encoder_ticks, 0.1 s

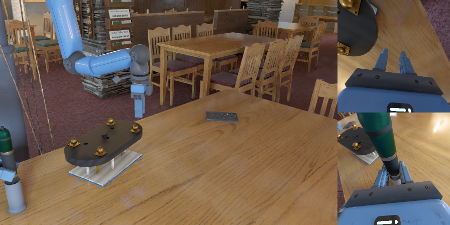R joints 18 5 83 63 -78 94, 548 -167 118, 45 76 -46, 86 -51 -1, 31. L joints 19 6 104 0 -109 21, 444 340 117, 1 -1 -100, -64 77 -1, 34. Torso joints 724. Base. Camera 1306 -345 573, -66 65 -38, 69 72 3
2257,2109,2988,2760,1159,3122,31,2263,2111,3229,2048,805,2289,34,724,0,0,2048

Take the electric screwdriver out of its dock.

2258,2107,3018,2755,1145,3147,0,2264,2110,3230,2048,804,2289,34,724,0,0,2048
